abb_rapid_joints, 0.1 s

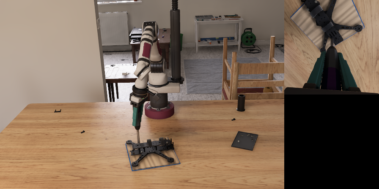R joints 5 33 89 -32 73 96, 420 -79 163, -8 -16 -98, 90 -44 0, 28. Camera 1703 94 830, -92 -10 -38, -9 99 -6
MoveAbsJ [5.1,33.0,89.0,-31.6,73.5,95.9], vmax, fine, tool0;
g_MoveTo 27.9;

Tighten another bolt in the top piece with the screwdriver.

MoveAbsJ [5.2,33.0,89.1,-31.6,73.4,95.8], vmax, fine, tool0;
g_MoveTo 0.0;
